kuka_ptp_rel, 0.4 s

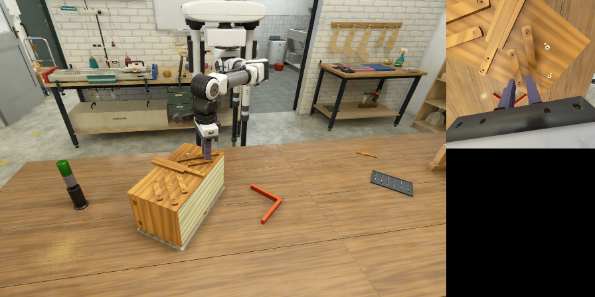R joints -16 99 91 62 -99 -93 33, 866 -172 963, 0 -1 -100, -98 -18 0, 22. Torso joints 625. Base. Camera 1489 -221 1380, -83 14 -54, 16 99 2

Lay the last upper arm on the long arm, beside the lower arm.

PTP_REL {A1 -13.63, A2 1.48, A3 -1.50, A4 14.53, A5 -1.60, A6 0.44, A7 -11.24}
GRIP(36.2)
SET_torso({t1 5.0})
